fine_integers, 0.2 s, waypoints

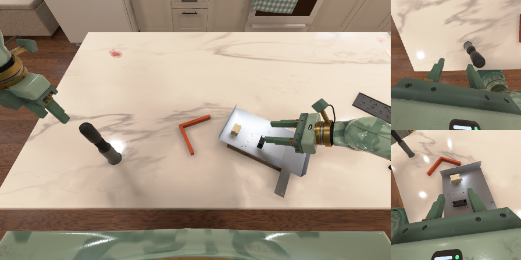R 429 -240 120, 39 71 -58, 88 -48 0, 54. L 401 353 244, 0 0 -100, -25 -97 0, 54. Base. Head 0 58. Camera 135 0 601, 53 0 -85, 0 -100 0
42946,-24030,11956,-21030,-12486,-10810,5414,40062,35336,24389,-31144,3993,6,5361,0,0,0,12,10109

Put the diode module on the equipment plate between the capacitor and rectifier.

42945,-24026,11943,-20989,-12524,-10673,5414,40070,35353,24387,-31178,4119,-51,5361,17,-286,0,13,10113
